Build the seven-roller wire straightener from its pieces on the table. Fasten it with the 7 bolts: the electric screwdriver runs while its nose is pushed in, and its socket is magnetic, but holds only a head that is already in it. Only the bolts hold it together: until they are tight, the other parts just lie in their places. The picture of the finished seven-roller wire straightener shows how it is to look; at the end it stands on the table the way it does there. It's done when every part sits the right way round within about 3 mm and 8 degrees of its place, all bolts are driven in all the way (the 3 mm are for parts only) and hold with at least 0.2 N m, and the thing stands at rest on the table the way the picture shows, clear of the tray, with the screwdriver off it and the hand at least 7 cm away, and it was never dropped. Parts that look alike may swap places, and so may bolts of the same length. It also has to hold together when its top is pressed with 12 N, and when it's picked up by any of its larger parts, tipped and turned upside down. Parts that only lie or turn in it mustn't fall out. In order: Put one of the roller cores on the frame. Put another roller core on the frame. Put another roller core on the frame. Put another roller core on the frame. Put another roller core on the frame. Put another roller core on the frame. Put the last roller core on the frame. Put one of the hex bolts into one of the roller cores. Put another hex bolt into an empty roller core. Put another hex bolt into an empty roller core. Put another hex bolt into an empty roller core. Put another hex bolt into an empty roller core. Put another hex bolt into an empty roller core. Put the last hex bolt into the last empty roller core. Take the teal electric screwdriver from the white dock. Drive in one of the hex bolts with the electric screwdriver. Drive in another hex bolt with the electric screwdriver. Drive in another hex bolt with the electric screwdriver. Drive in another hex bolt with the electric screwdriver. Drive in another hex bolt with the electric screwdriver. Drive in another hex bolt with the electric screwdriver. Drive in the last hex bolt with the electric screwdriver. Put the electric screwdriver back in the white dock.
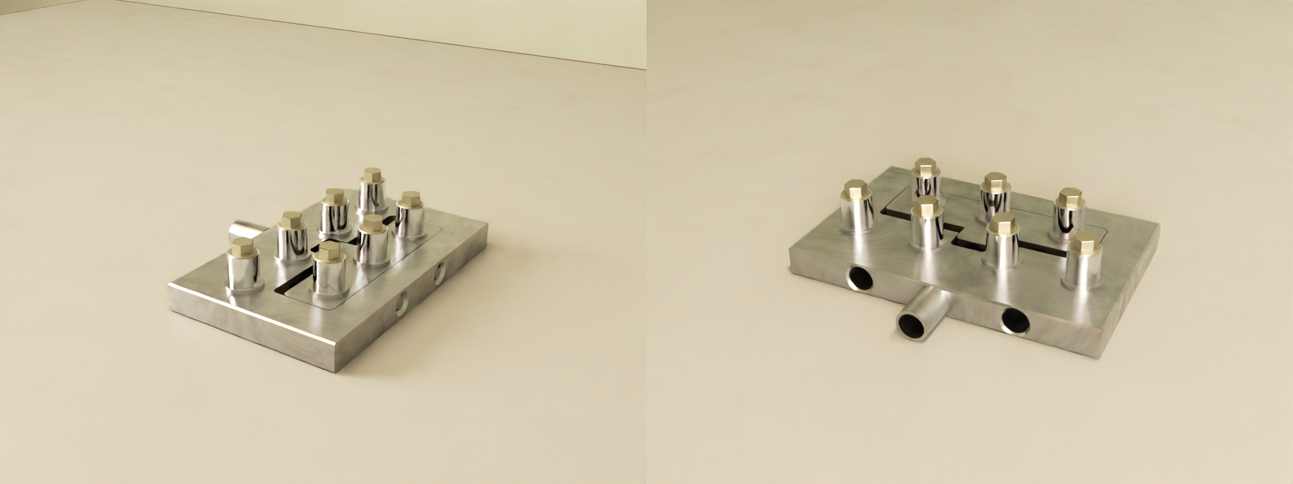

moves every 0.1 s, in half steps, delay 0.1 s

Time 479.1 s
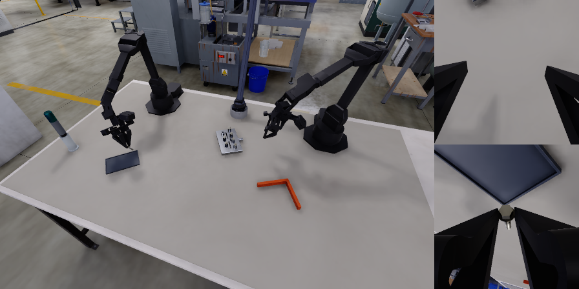C545 R394668413534582454536534587013 L551660425471595511531499595066

R558466512478456514500
R558466512480458514500
R558468512480458512500
R558470512480456512500
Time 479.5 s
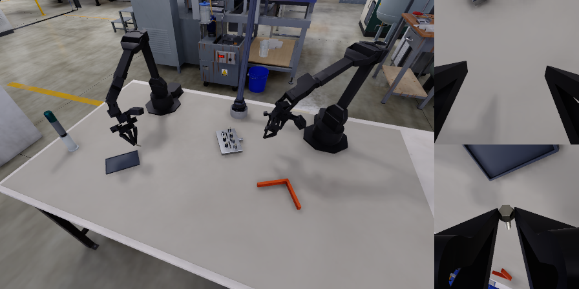C545 R402666415539581456511543589013 L551660425471595511531499595066

R558472512480456510500
R556474512480456510500
R558474514478456510500
R558472514478456510500
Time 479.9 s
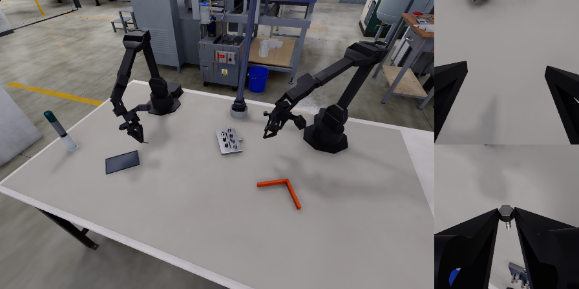C545 R411664418544580459487550585013 L551660425471595511531499595066

R558472514478456510500
R558472514478456508500
R558474514476456508500
R556476512476456508500
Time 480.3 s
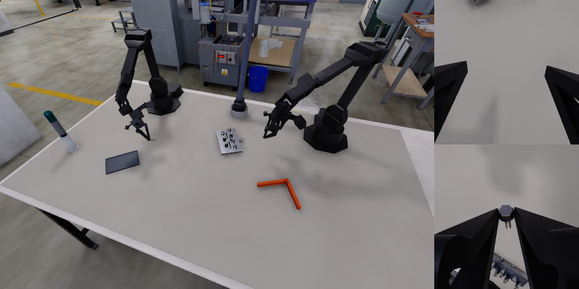C545 R419663420549579463465557575013 L551660425471595511531499595066

R558476512476456508500
R558474512476456506500
R558472514474456506500
R558470514474456506500
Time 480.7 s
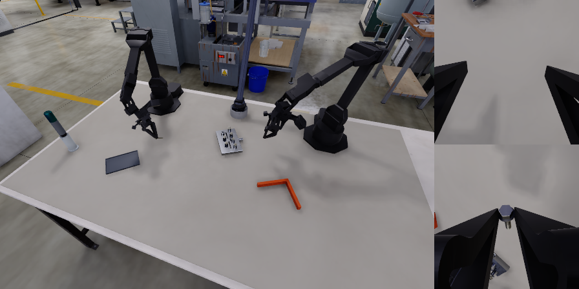C545 R427663422554578468446562558013 L551660425471595511531499595066

R556468512472456506500
R556470510472456504500
R556476508474456504500
R556480506474456502500
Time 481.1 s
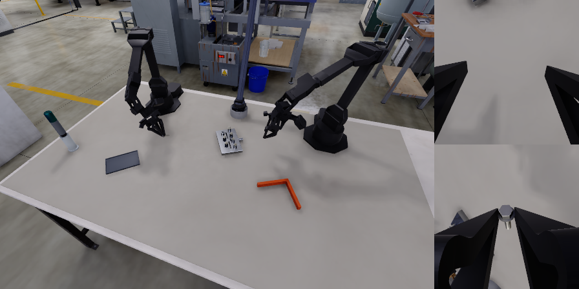C545 R435661425559576472433565535013 L551660425471595511531499595066

R558482506474456502500
R558482504474456502500
R560482504474456502500
R560482504474456500500
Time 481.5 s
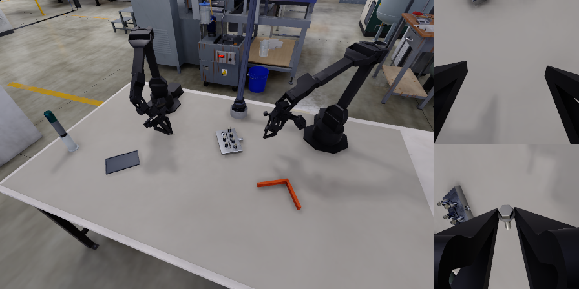C545 R443661427563574478426566510013 L551660425471595511531499595066

R560482506472456500500
R558480506472456498500
R556478506472456498500
R554478506472456498500
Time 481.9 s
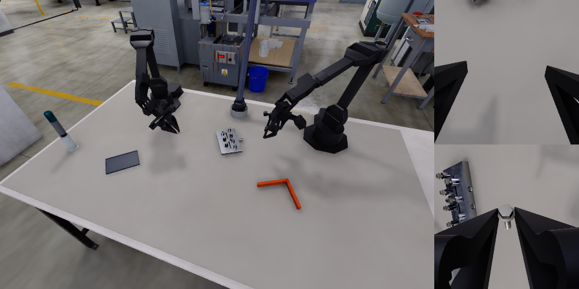C545 R451660430567573484426565484013 L551660425471595511531499595066

R556478508472458498500
R558480508472458496500
R560480508472458496500
R560480508472458494500
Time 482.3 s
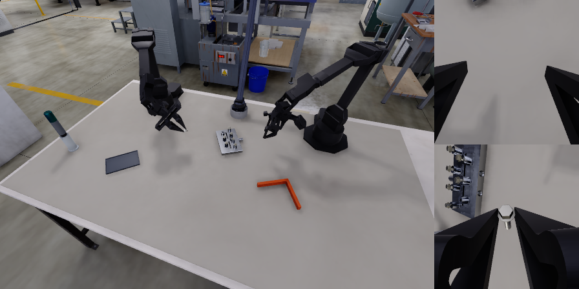C545 R459659432570571491432561458013 L551660425471595511531499595066

R558480508470458494500
R558482508470458494500
R558482508470458492500
R560484510472458492500
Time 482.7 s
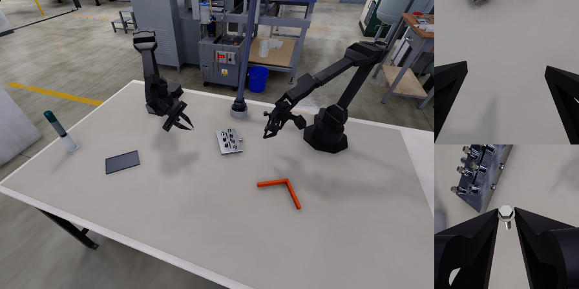C545 R467659434572569498446555436013 L551660425471595511531499595066

R560486510472458492500
R560488510472458490500
R560488510470458490500
R560488510470458488500
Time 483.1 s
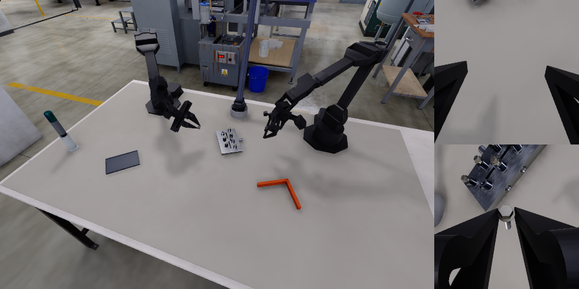C545 R475659437574567505464546419013 L551660425471595511531499595066

R560486510470458488500
R560486510472458488500
R560484512472458486500
R558484512470460486500
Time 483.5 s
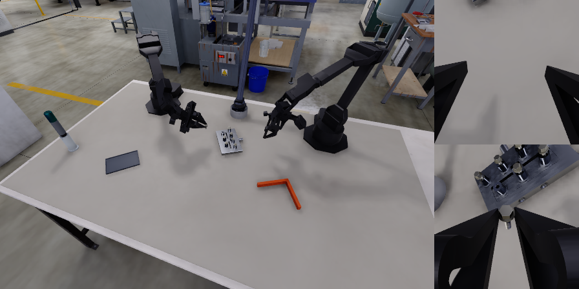C545 R482660439575565513486534407013 L551660425471595511531499595066

R560486514470460484500
R560486514470460484500
R562486514470460482500
R560486514470462482500
